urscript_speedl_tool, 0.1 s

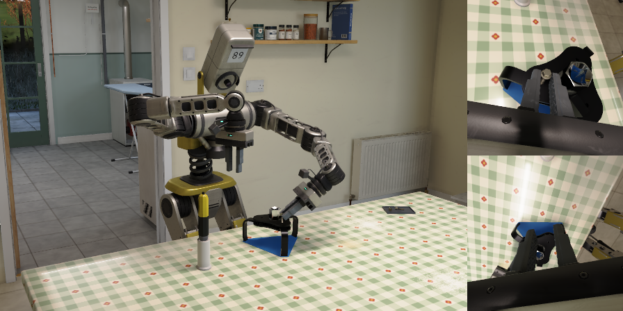R 4 407 1588, 0 100 0, -84 0 54, 24. L 172 582 1655, -76 63 -13, -22 -6 97, 14. Base. Camera 703, 0 23 97, 100 0 0

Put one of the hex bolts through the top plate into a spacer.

speedl(in_tool([0.000, 0.000, 0.000, 0.00, 0.00, 0.00]), a=5) # right
rq_move(199) # right
speedl(in_tool([-0.014, -0.006, -0.004, 0.02, 0.25, 0.05]), a=5) # left
rq_move(255) # left
set_base([0.000, 0.000, 0.00])
